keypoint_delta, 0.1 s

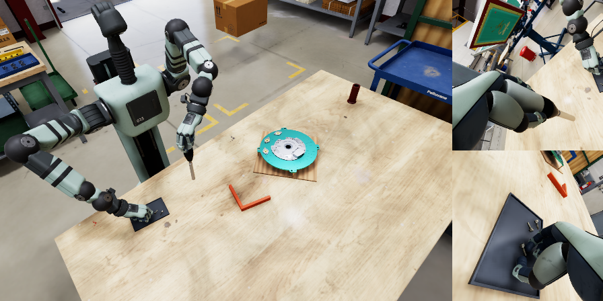R -403 982 581, -1 100 0, 99 1 17, 5, tips 15 26 91, 15 51 91, 5 37 62, -8 34 56. L -177 664 666, -3 98 -21, 49 20 85, 27, tips 13 -19 105, 20 -59 105, 5 -57 105, -9 -36 47. Base. Camera 983, -5 72 69, 100 7 0

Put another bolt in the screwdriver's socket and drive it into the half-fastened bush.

R500497500504500500495500499t500501499i500500500m500500500r500500500 L500499501492496486507502512t502471489i498516496m500512495 B500500500
